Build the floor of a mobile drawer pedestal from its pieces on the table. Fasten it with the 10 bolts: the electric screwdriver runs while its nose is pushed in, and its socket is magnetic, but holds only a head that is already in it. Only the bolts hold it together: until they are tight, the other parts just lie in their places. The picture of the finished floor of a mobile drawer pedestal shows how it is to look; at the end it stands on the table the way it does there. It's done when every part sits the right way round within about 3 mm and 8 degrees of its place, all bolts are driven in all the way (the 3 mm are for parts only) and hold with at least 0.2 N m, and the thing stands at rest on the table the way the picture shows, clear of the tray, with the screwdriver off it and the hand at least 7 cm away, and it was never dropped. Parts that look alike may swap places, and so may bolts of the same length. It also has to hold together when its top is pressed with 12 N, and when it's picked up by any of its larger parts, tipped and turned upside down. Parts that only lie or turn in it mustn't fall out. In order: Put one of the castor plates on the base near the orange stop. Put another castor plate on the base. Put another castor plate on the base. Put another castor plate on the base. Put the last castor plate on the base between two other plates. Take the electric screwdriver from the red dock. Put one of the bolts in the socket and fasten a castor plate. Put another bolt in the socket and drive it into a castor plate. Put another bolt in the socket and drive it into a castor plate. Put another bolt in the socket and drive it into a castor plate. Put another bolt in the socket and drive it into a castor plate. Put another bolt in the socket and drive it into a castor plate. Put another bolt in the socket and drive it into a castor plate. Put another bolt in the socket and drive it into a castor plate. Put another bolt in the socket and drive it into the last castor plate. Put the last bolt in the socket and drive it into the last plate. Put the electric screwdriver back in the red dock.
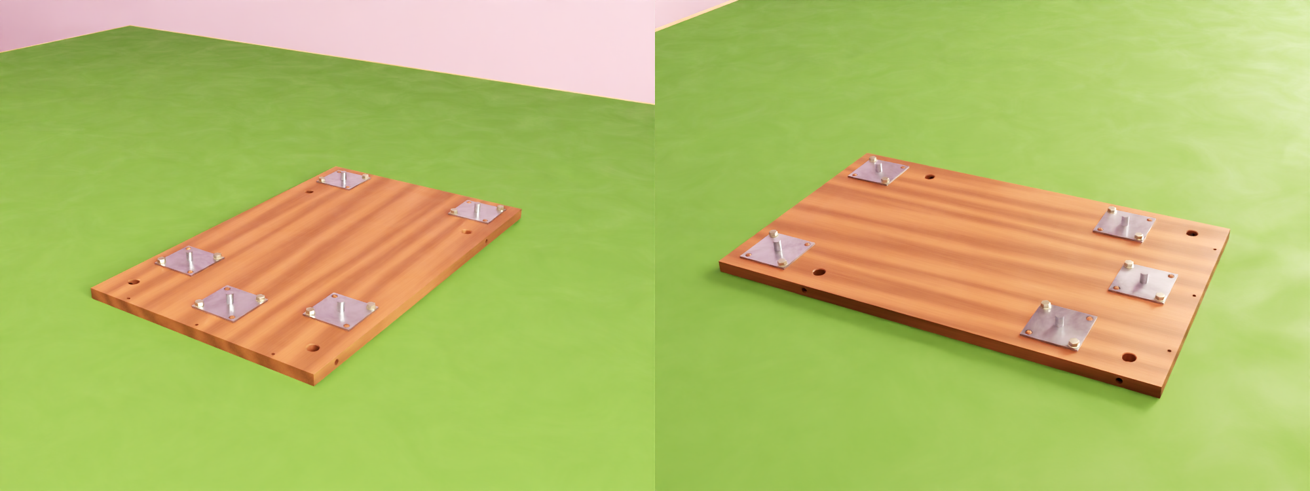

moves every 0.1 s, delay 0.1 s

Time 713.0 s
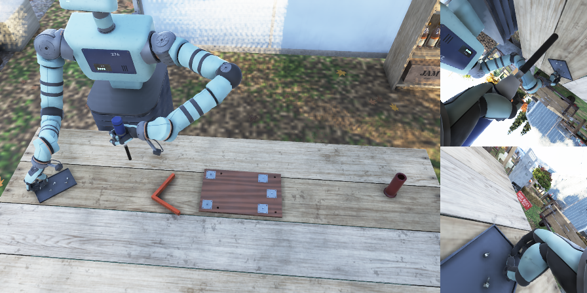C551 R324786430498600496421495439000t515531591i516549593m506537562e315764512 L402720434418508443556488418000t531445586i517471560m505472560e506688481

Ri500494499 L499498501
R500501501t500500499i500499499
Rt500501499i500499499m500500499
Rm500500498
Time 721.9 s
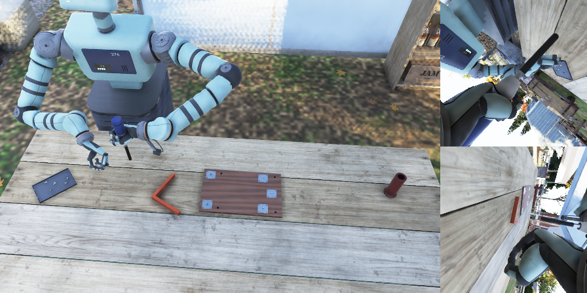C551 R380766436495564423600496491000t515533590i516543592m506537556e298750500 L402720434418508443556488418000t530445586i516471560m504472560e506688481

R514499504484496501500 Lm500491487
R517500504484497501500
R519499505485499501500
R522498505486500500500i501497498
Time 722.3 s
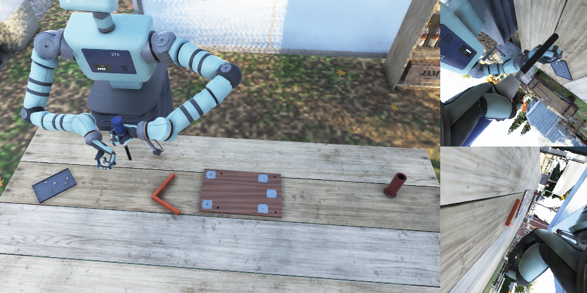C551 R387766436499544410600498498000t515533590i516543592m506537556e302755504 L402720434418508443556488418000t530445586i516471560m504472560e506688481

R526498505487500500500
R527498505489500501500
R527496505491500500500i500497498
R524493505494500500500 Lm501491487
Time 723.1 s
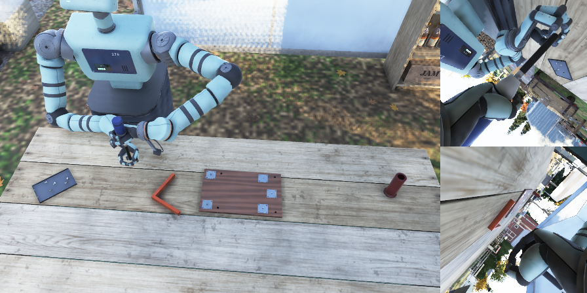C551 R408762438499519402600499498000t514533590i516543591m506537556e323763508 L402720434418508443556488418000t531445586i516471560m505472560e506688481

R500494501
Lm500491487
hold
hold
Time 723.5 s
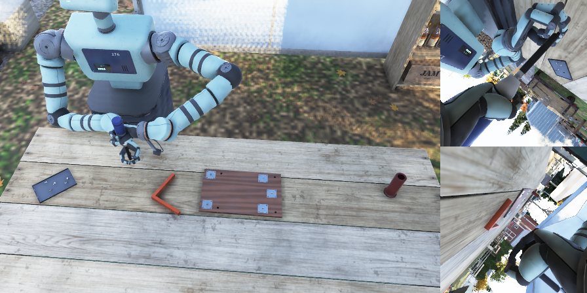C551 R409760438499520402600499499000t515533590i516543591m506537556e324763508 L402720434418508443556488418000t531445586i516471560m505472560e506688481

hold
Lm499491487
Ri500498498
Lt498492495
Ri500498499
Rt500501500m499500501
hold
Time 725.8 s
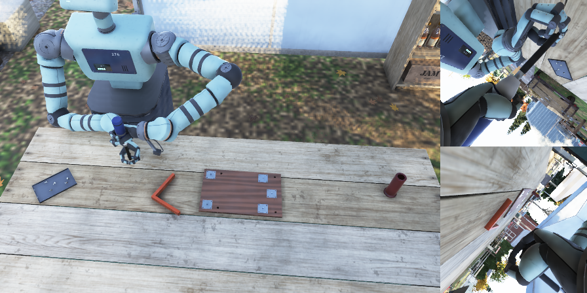C551 R409760438499520402600499499000t515534590i516543591m505536558e324763508 L402720434418508443556488418000t531445586i516471560m505472560e506688481

Li501493483
hold
Lm499491487
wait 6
Lm500491487
hold
hold
hold
hold
hold
Lm501490488
hold
hold
hold
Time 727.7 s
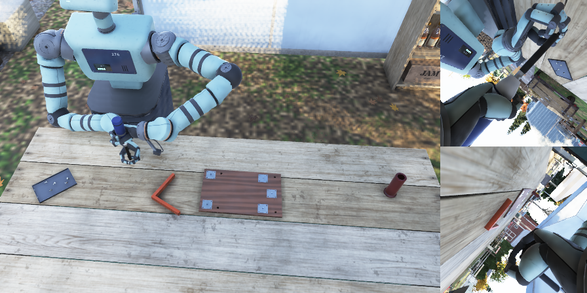C551 R409760438499520402600499499000t515534590i516543591m505536558e324763508 L402720434418508443556488418000t531445586i517471560m505472560e506688481

Lm500491487
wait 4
Li502493482
Lm499491487
hold
hold
R500498502
R500498502500498499500 L499497502500503499500
R499498501500497497500 L498497502500506499500
R499498501500496496500 L497497502500508500500m500491487
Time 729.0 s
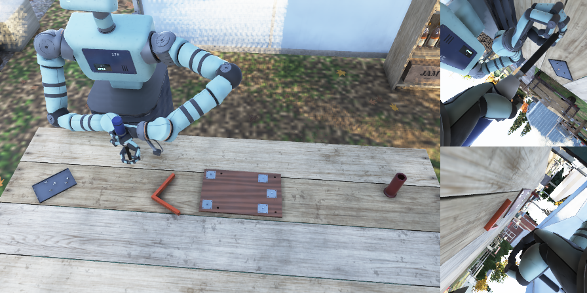C551 R409760438500520402600498500000t515534590i516543591m505536558e323763507 L402720434417508445554488417000t531445586i517471560m504472560e505687481

R499499502500495496500 L497497503500509500500
R500499502500494496500 L497498504500509499500
R500498501500495496500 L497498504500509499500i501493483
R500498501501496497500 L498498503500507499500
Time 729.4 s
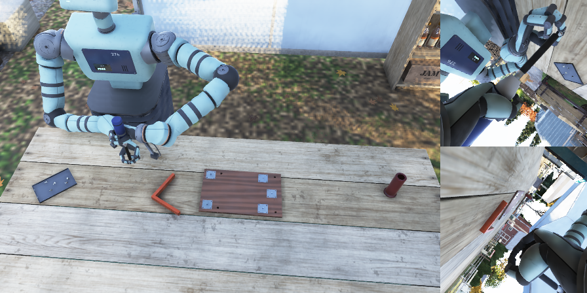C551 R410760438508520402599492507000t515534590i516543591m505536558e320762507 L401720435411508456543487411000t531445586i517471560m504472560e503688478

R499499501 L498498502500504499500
R499499501500499499500 L498498502500502500500
hold
hold
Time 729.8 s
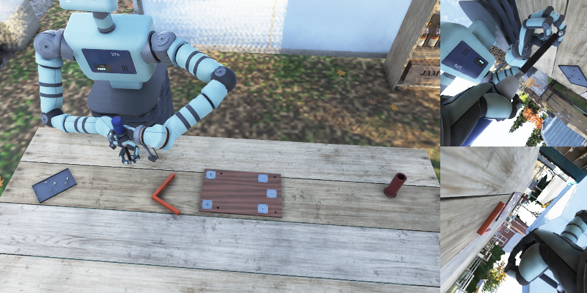C551 R410761438513520403599489511000t515534590i516543591m505536558e318761506 L401720436407508463536488408000t531445586i517471560m504472560e501688476

hold
hold
hold
hold
Lm501491487
hold
hold
hold
Lm500491487
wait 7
Lm499491487
hold
hold
hold
hold
Li500493482m500491487
hold
hold
hold
hold
Li501493482
Lm501491487
hold
Lt498493495
hold
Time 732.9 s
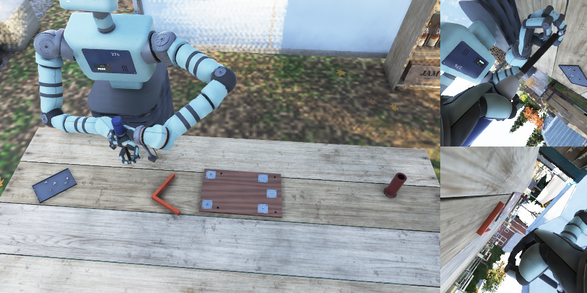C551 R410761438513520403599489511000t515534590i516543591m505536558e318761506 L401720436407507463536488408000t530445585i516471560m505472560e501688476

hold
hold
hold
Li502493483
hold
Lm500491487
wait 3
Lt498492496
hold
Li501493482
Lm499491486
hold
hold
Lm500491487
hold
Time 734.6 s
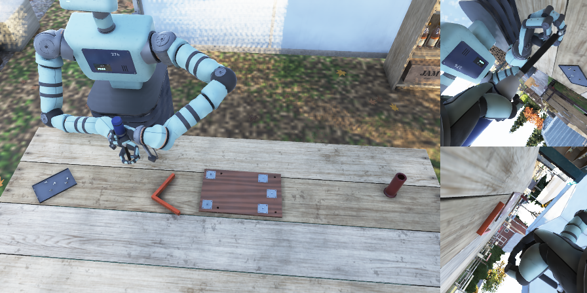C551 R410761438513520403599489511000t515534590i516543591m505536558e318761506 L401720436407507463536488408000t531445586i517471560m504472560e501688476

Lt497491494
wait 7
Lt498491494
hold
hold
Li501493483
R500496501500501500500
R502493501
R503493501500501500500 Lm501491487
R503494501
R501494501499501500500
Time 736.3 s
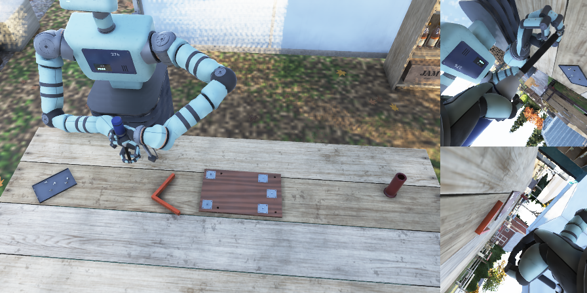C551 R411759438512520403599489509000t515534590i516543591m505536558e320761505 L401720436407507463536487408000t531445586i516471560m505472560e501688476

hold
R499497501
R499497502
R499497501
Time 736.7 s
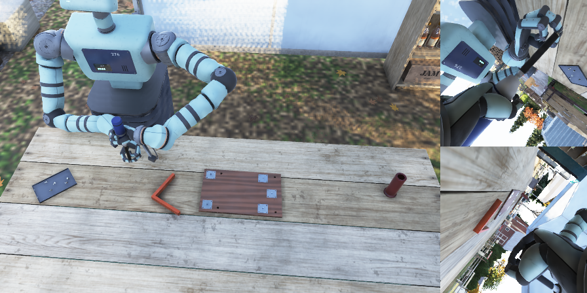C551 R412758438511520403599489509000t515534590i516543591m505536558e321762505 L401720436407507463536488408000t531445586i516471560m505472560e501688476

R499498500
R500498500 Lm500490488
R500497501
R500497503 Lt497491494
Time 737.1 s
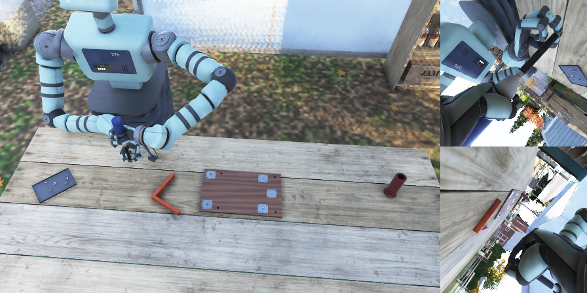C551 R412757438511520403599489509000t515534590i516543591m505536558e321761505 L401720436407508463536487408000t531445586i516471560m505472560e501688476

R499498503
R498498503 Lm499491487
hold
R498498501
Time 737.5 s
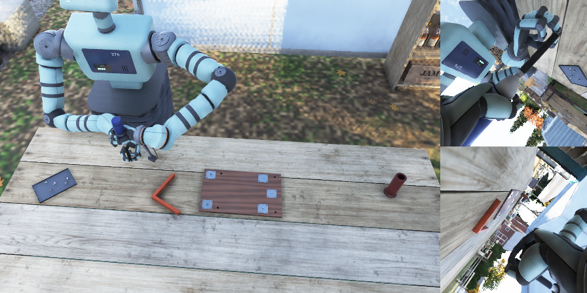C551 R412757439511520403599489509000t515534590i516543591m505536558e321762505 L401720436407508463536487408000t531445586i516471560m505472560e501688476

R498498500
R498498500
R498498500
R499497500 Lm500491487
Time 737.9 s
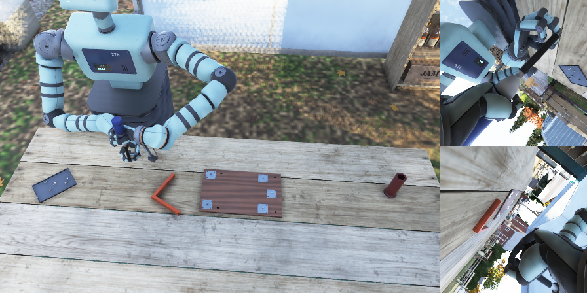C551 R411757438511520403599489509000t515534590i516543591m505536558e320761505 L401720436407507463536488408000t530445586i516471560m504472560e501688476

hold
hold
R501498501
Lm501491487
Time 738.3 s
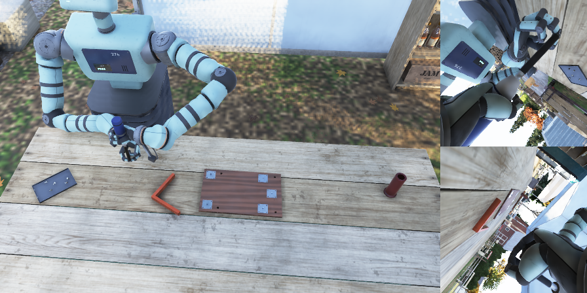C551 R411757438511520403599489509000t515534590i516543592m505536558e320761505 L401720436407507463536487408000t530445586i516471560m504472560e501688476

R499497502
R499497502
hold
R499500502 Lt498492494
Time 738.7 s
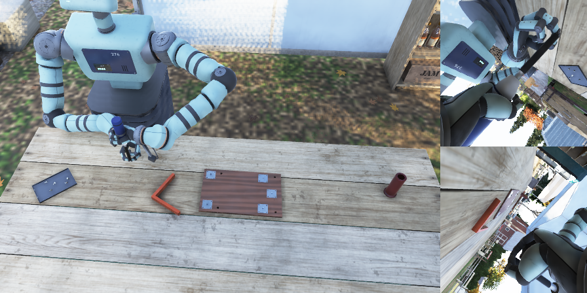C551 R412756438511520403599489509000t515534591i516543592m505536558e321761505 L401720436407508463536487408000t530445586i516471560m505472560e501688476

R499502502
R499504501
R499506501
R496506500 Lm500491487
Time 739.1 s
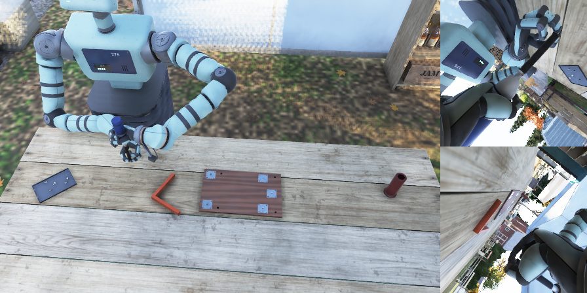C551 R412758438511519402599489509000t515534590i516543591m505536558e321762506 L401720436407507463536487408000t531445585i516471560m505472560e501688476

R493505499t500501499
R494502499
R501496502
hold
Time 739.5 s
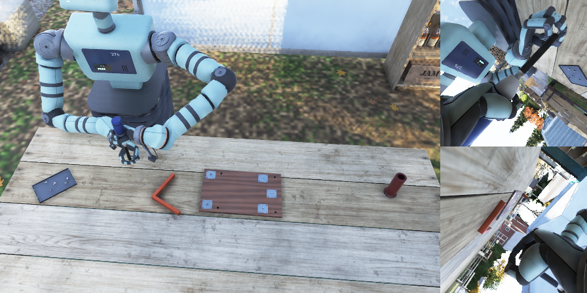C551 R410760438511520403599489509000t515534590i516543591m505536558e320762507 L401720436407507463536487408000t531445585i516471560m505472560e501688476

Lt498493496
hold
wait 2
R499499501 Lm499491487
hold
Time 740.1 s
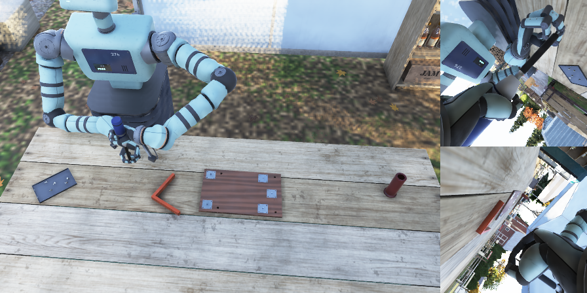C551 R411760438511520403599489509000t515534590i516542591m505536558e320762507 L401720436407507463536487408000t531445585i516471560m505472560e501688476

hold
hold
Lm500491487
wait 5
Lm501491487
hold
hold
hold
hold
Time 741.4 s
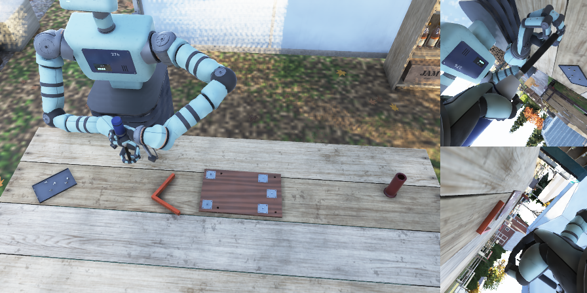C551 R411760438511520403599489509000t515534590i516542591m505536558e320762507 L401720436407507463536488408000t531445585i516471560m505472560e501688476

Lm500491487
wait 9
Lm499491487
hold
hold
Lm500491487
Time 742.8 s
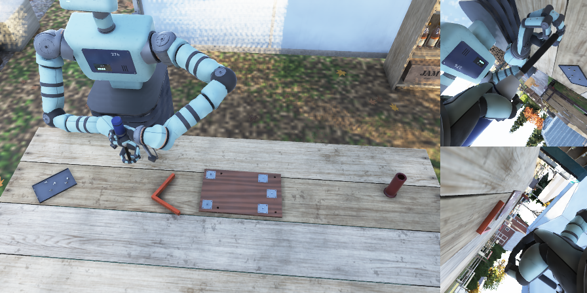C551 R411760438511520403599489509000t515534590i516542591m505536558e320762507 L401720436407507463536487408000t531445585i516471560m504472560e501688476

hold
hold
hold
hold
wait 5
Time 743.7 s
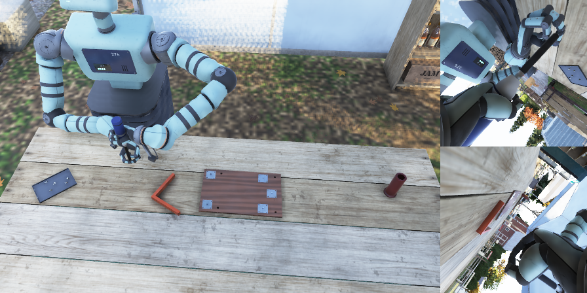C551 R411760438511520403599489509000t515534590i516542591m505536558e320762507 L401720436407507463536488408000t531445585i516471560m504472560e501688476

Lm501491487
hold
hold
hold
Lm500491487
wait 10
R495500503500500502500t500499500i500501500m500500501 L504496500m499491487
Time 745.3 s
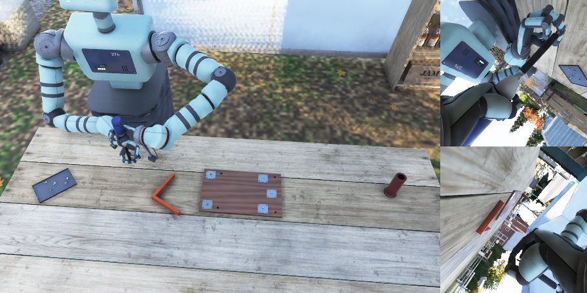C551 R411760438511520403599489509000t515534590i516542591m505536558e320762507 L401720436407507463536488408000t531445585i516471560m505472560e501688476

R489503506501500504500t500496500i499506500m500500502 L511495498
R481507509501500505500t500493501i499509501m500500504 L523495495500499500500
R474510511502500506500m500500502 L534496492500498500500
R473509510507500505500t500496500m500500502 L541497490500495499500m500491487
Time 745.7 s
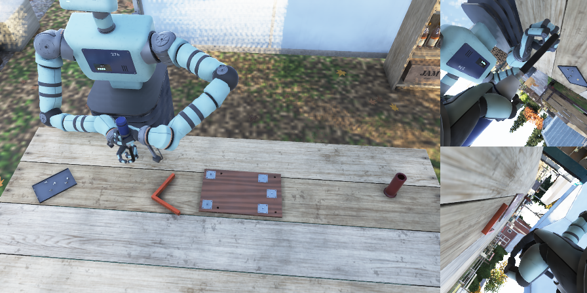C551 R406762440510521403599494509000t515531590i516547591m505536561e315762508 L407719434408507462537488408000t531445585i516471560m504472560e503687479

R474506506512500503500 L544498487500491499500
R477503500518500501500 L544498486500486500500
R479500495523500501500 L544498487500482500500
R480499493526499502500 L545498487500480499500e514490526
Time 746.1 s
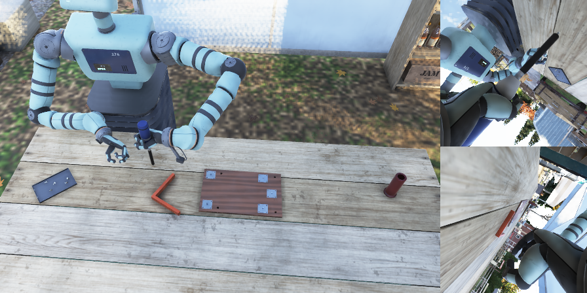C551 R395766443509539408600498509004t515527590i515551592m505536562e304757506 L426719428414507450549487414000t531445585i516471560m504472560e511686488

R480498492527498502500e479461465 L545498487500480499500
R481498493526496503500 L544499488500480500500m501491487e509492522
R481501494525493504500 L543503488501480500500
R481497492524490504500e485451471 L542502489500480499500
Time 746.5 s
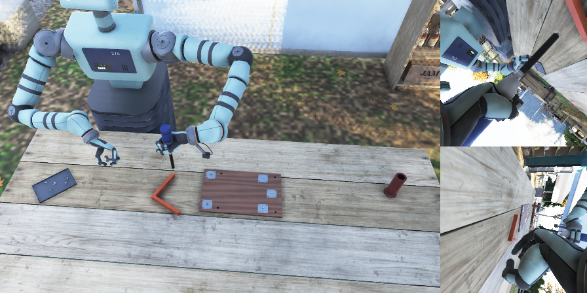C551 R387768442510571430599498511004t515527590i515552592m505536562e295742493 L447720421433507426573488433000t531445585i516471560m504472560e517682500

R482499493523487504500 L542508491500480499500
R482498492520485504500 L543509491500480500500
R481498491516483504500 L544509491500480500500m500491487
R479499492511480503500 L544510490500480499500
